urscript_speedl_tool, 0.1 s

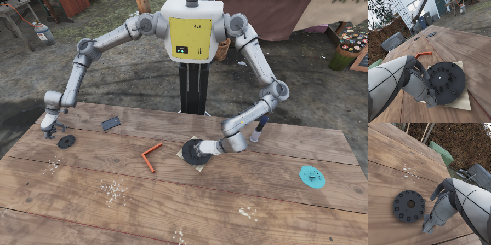R -779 821 584, 0 100 -1, -60 0 -80, 27, tips 15 21 122, 17 81 123, 7 47 80, -11 44 71. L 87 800 439, -7 99 13, 98 9 -16, 18, tips 16 -27 123, 17 -75 124, 6 -47 80, -11 -44 71. Base. Camera 870, -2 78 63, 100 2 0

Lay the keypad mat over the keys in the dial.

speedl(in_tool([0.029, -0.008, -0.021, 0.00, 0.00, 0.26]), a=5) # right
rq_move(188) # right
set_thumb([0.000, 0.000, 0.000]) # right
set_index([0.000, 0.000, 0.000]) # right
set_middle([0.000, 0.000, 0.000]) # right
set_ring([0.000, 0.000, 0.000]) # right
speedl(in_tool([0.000, 0.000, 0.000, 0.00, 0.00, 0.00]), a=5) # left
rq_move(212) # left
set_thumb([0.000, 0.000, 0.000]) # left
set_index([0.000, 0.000, 0.000]) # left
set_middle([0.000, 0.000, 0.000]) # left
set_ring([0.000, 0.000, 0.000]) # left
set_base([0.000, 0.000, 0.00])
